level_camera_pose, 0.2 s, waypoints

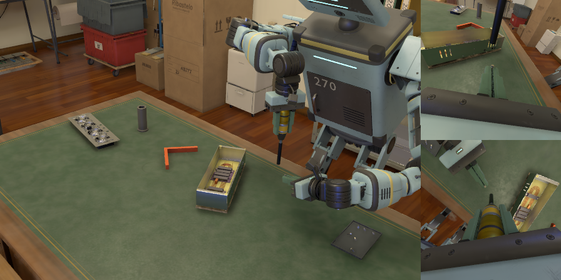R 234 646 1252, 1 100 -3, -96 0 -29, 32. L 262 811 1224, -55 30 78, 82 3 56, 2. Base. Camera 918, 1 48 88, 100 -2 0
R559662563501600497404500471032 L565703556445530578582503556002 B500500500

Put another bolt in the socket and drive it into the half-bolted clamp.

R559663563501600498405500470000 L561701561444517581582500557000
